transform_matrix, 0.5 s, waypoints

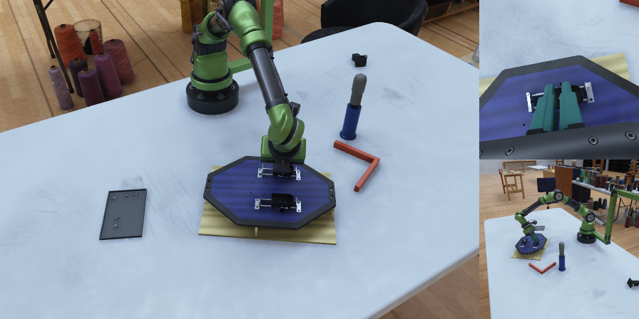R 437 -31 87, -41 29 -87, 58 81 0, 10. Camera 1015 -469 768, -64 36 -68, 49 87 -1
matrix: -0.705 0.580 -0.407 0.437 0.503 0.814 0.289 -0.031 0.499 -0.001 -0.866 0.087; gripper: 0.010

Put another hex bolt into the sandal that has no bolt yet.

matrix: -0.705 0.580 -0.407 0.437 0.503 0.814 0.290 -0.031 0.500 -0.001 -0.866 0.115; gripper: 0.050
